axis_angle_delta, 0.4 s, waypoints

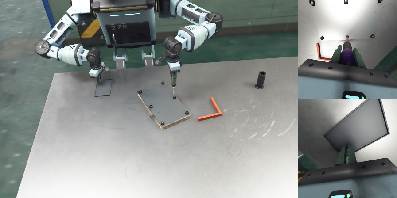R 303 -201 15, 0 0 -100, 93 -37 0, 7. L 504 246 187, 0 0 -100, -99 -17 0, 34. Base. Camera 1749 168 1287, -70 -4 -71, 2 100 -8

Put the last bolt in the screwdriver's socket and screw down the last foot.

right position: 0.0 0.0 0.0; gripper: 0.4
left position: 0.0 0.0 -0.5; rotation: 0.92 0.39 -0.01 0.3; gripper: 0.0
